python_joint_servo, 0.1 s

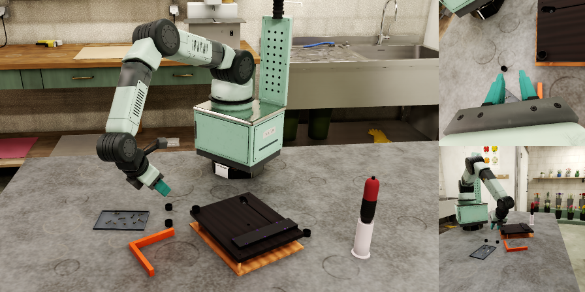R joints 1 63 17 77 -10 80 27, 433 53 123, -63 -4 -78, 11 98 -14, 32. Camera 1141 840 712, -71 -58 -40, -63 78 0
arm.servo_j([0.023, 1.107, 0.305, 1.352, -0.182, 1.390, 0.472])
arm.gripper.move(0.032)

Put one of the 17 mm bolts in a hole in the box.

arm.servo_j([0.106, 1.233, 0.295, 1.193, -0.187, 1.523, 0.330])
